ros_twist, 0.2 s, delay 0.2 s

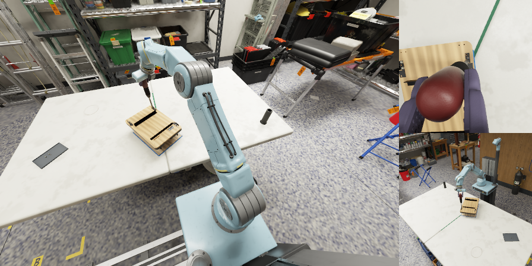R 764 205 296, 41 27 -87, 56 -83 0, 34. Base. Camera 12 159 698, 58 -21 -78, -34 -94 0

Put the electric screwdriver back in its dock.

twist: {linear: {x: 0.001, y: -0.002, z: -0.003}, angular: {x: 0.00, y: 0.01, z: 0.06}}
gripper: {position: 0.026}
cmd_vel: {linear: {x: 0.000, y: 0.000}, angular: {z: 0.00}}
